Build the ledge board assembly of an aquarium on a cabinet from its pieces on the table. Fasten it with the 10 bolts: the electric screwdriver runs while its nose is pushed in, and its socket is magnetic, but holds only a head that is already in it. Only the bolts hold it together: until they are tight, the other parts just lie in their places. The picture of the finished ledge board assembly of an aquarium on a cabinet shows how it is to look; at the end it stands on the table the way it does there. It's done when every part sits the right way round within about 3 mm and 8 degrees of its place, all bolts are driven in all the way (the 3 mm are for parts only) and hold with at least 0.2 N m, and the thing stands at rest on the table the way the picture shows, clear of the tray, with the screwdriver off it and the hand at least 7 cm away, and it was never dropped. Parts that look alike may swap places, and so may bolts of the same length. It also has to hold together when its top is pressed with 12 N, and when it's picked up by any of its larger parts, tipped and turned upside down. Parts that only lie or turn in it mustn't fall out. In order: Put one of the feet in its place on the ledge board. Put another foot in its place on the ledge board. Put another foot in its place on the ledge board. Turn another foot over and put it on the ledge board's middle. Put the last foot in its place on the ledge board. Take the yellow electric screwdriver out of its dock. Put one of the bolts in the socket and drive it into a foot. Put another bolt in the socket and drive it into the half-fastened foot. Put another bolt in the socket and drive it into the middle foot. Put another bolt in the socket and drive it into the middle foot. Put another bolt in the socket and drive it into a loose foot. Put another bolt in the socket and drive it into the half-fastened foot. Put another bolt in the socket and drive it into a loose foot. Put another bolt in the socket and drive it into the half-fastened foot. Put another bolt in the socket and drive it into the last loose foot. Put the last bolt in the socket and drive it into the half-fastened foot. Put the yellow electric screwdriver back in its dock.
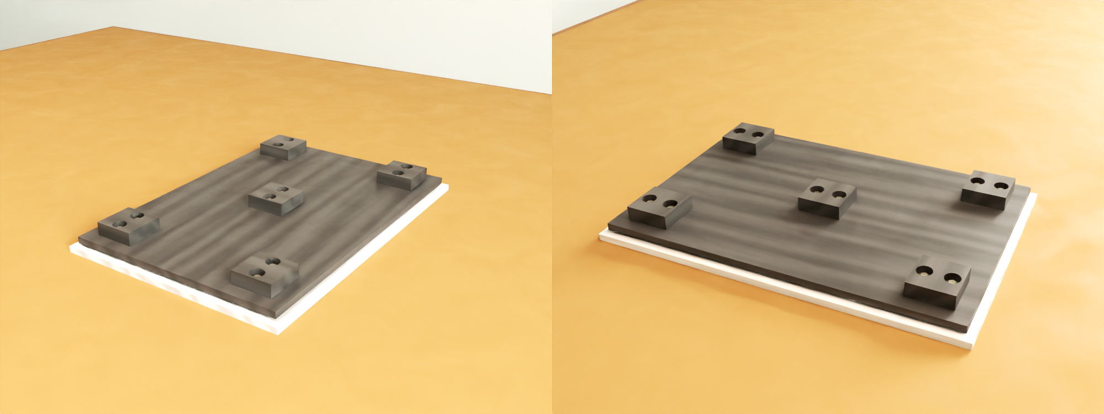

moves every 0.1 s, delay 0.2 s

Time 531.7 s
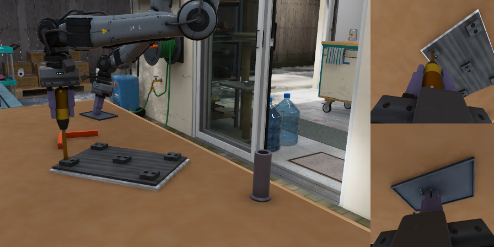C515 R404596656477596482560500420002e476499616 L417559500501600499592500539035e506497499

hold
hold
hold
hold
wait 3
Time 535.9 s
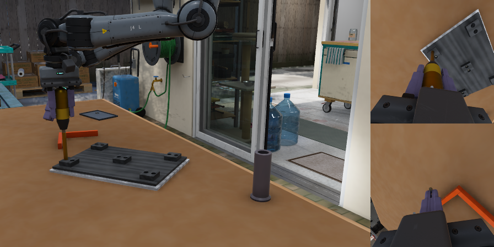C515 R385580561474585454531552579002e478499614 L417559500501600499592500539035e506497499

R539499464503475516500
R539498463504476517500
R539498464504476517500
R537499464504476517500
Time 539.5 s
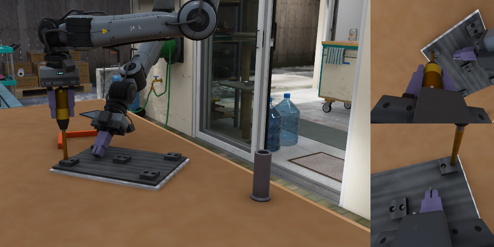C515 R436591509474572436408501539002e480499614 L417559500501600499592500539035e506497499

hold
hold
L501501501
L500497501
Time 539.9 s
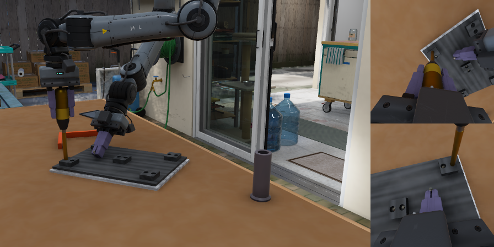C515 R436591509474572436408501539002e480499614 L417559500501600499592500539035e506497499

L500494501
L500492500
L500484500
L499479501
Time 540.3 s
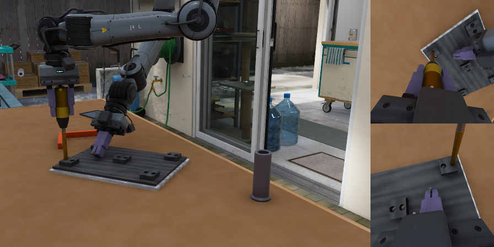C515 R436591509474572436408501539002e480500614 L417558500501600499592500539035e506497499

R501497501 L499469502
R501490501500500500500 L500459501
R501485501496500502500 L507458504500505500500
R501484503491500504500 L517464507500510500500
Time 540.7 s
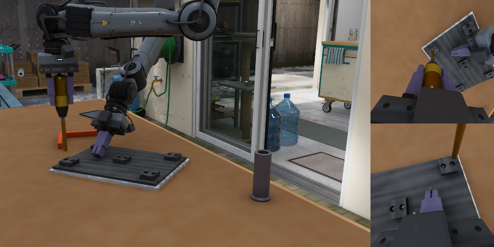C515 R437590510474572436408501539002e481499615 L417546501501600499592500539035e505497505

R504485505488500505500 L525479509500514500500
R503484504487500505500 L529494509500517499500
R502485503487500505500 L531500508500517499500
R501486503488500505500 L532501509500517500500
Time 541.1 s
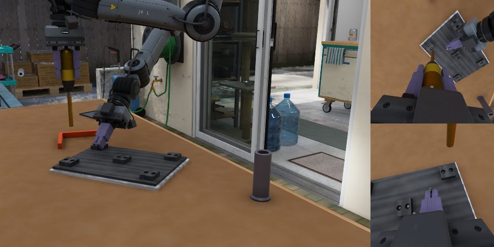C515 R438582511469559425408501539002e484499622 L427534504500600499598500519035e513497513

R502490503491500504500 L532501509500517500500e533502507
R502493502494500503500 L530501507500515500500
R500496500 L523500504500512500500
R500498500499500500500 L514499504500508499500
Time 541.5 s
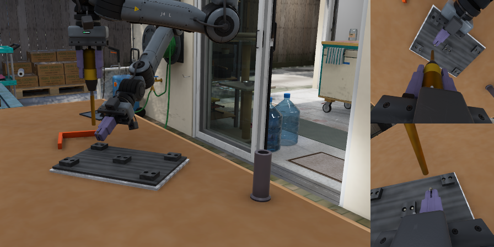C515 R438577512466546418408501539002e485499626 L441534508500600499600500494035e527498517

R499500500 L506499502500504499500
hold
L500499500
hold
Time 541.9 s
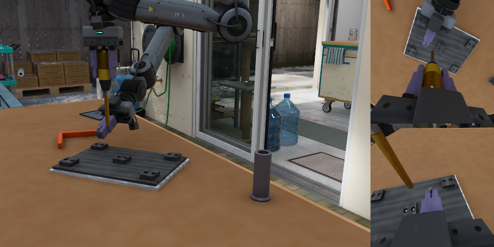C515 R438577513466545418408501539002e485499626 L445534509501600499599499486035e530498518

hold
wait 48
L498500501500496501500
L495501502500492501500
L493501503500490500500
